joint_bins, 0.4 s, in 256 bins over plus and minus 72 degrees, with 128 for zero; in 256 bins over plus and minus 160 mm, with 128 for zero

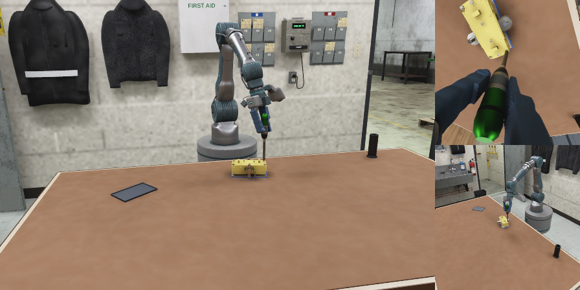R joints -36 4 117 14 44 -41, 394 320 188, 11 30 -95, -93 37 1, 30. Torso joints 17. Base. Camera 1818 651 550, -89 -35 -28, -36 93 -2

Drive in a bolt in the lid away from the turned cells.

128 128 129 128 127 128 1 128 128 128 128
